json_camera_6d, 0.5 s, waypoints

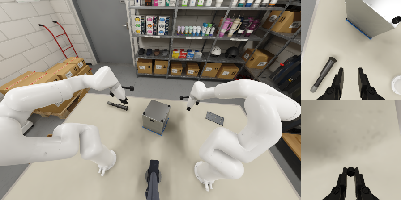R 363 72 939, -1 69 73, 52 -62 59, 15. L -195 2 765, 25 62 74, 22 71 -67, 30. Camera 1568, 0 -68 -73
{"right": {"position": [0.363, 0.072, 0.939], "rotation": [-0.856, -0.379, 0.352, 0.517, -0.620, 0.590], "gripper": 0.015}, "left": {"position": [-0.195, 0.002, 0.765], "rotation": [0.944, -0.327, -0.044, 0.216, 0.712, -0.668], "gripper": 0.030}}

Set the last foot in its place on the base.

{"right": {"position": [0.283, -0.028, 0.827], "rotation": [-0.952, -0.225, 0.208, 0.306, -0.692, 0.653], "gripper": 0.009}, "left": {"position": [-0.195, 0.002, 0.764], "rotation": [0.944, -0.327, -0.044, 0.216, 0.712, -0.668], "gripper": 0.030}}
